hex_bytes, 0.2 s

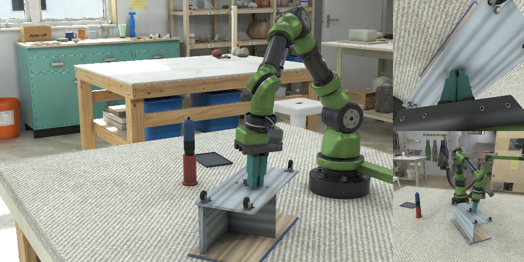R 125 398 1195, -7 100 7, -92 -3 -40, 6. Camera 540, 0 23 97, 100 2 0

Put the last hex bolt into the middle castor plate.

8057FE81E800800800FFA
